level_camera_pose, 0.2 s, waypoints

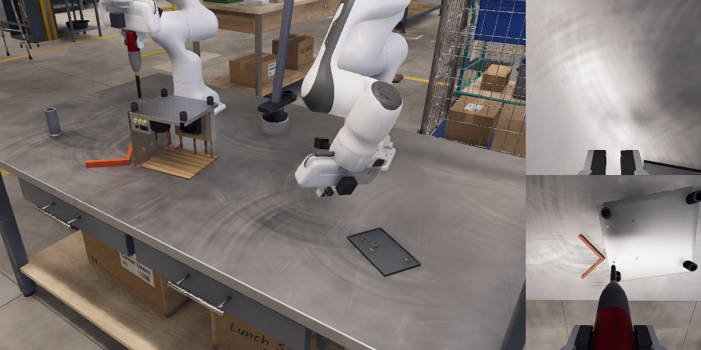R -355 275 1263, -1 100 0, 82 1 -58, 34. L 147 540 907, -33 92 24, 88 21 43, 12. Camera 1408, 0 48 88, 100 0 0
R411569566499600500582501442034 L537635477467592524588521543012

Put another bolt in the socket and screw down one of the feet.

R411569565499600500581501442000 L544638472478596516593515534012
